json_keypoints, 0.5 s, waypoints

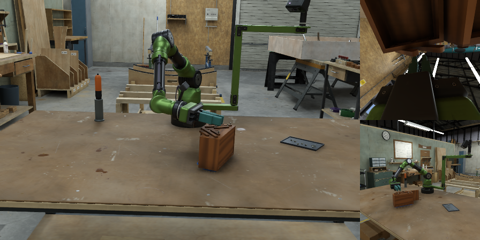R 538 89 164, 36 93 -13, -93 36 0, 13. Camera 1688 -30 473, -97 -1 -26, -1 100 3
{"arm": {"points": [495.2, -22.3, 179.9, 553.2, 82.8, 163.8, 522.4, 94.6, 163.7]}}

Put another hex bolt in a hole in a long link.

{"arm": {"points": [519.3, 62.0, 242.2, 531.3, 166.9, 180.7, 486.0, 160.1, 177.4]}}
